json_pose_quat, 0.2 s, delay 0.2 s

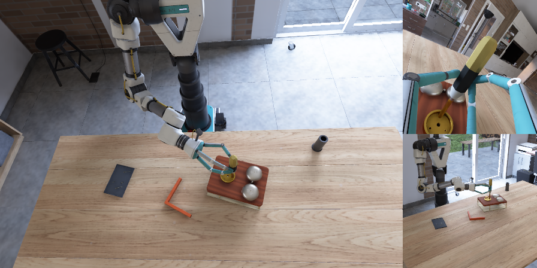R 577 202 955, 49 86 -9, 87 -49 2, 18, tips 0 -26 198, 5 8 196, -5 8 196. Base. Camera 908 167 1808, -49 -9 -86, -2 100 -9
{"arm": {"position": [0.577, 0.202, 0.955], "rotation": [0.331, -0.634, -0.378, -0.587], "gripper": 0.018, "thumb": [0.000, -0.026, 0.198], "index": [0.005, 0.008, 0.196], "middle": [-0.005, 0.008, 0.196]}, "base": [0.000, 0.000, 0.000]}

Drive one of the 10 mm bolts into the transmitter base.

{"arm": {"position": [0.577, 0.201, 0.951], "rotation": [0.328, -0.636, -0.380, -0.586], "gripper": 0.020, "thumb": [0.000, 0.013, 0.183], "index": [-0.003, -0.019, 0.187], "middle": [0.001, -0.018, 0.188]}}
